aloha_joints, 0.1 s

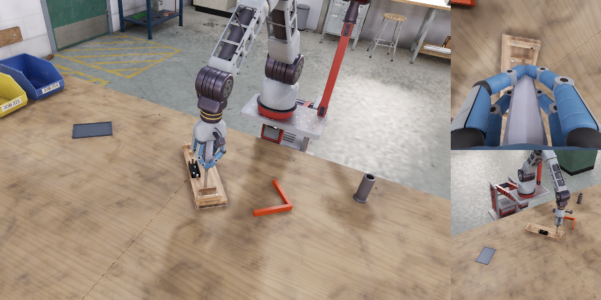R joints 5 31 100 -2 48 36, 865 -55 150, 1 -2 -100, 76 -64 3, 0, tips 20 -6 143, 18 5 145, -18 2 145, -18 -8 146. Torso joints 353. Base. Camera 1562 265 764, -75 -28 -59, -42 91 9
[0.089, 0.539, 1.747, -0.027, 0.838, 0.630, 0.00, 0.020, -0.006, 0.143, 0.018, 0.005, 0.145, -0.018, 0.002, 0.145, -0.018, -0.008, 0.146, 0.353, 0.000, 0.000, 0.000]

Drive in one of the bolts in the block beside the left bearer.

[0.089, 0.543, 1.749, -0.030, 0.834, 0.634, 0.00, 0.018, 0.013, 0.131, 0.018, -0.030, 0.119, -0.018, -0.033, 0.118, -0.018, 0.031, 0.119, 0.353, 0.000, 0.000, 0.000]
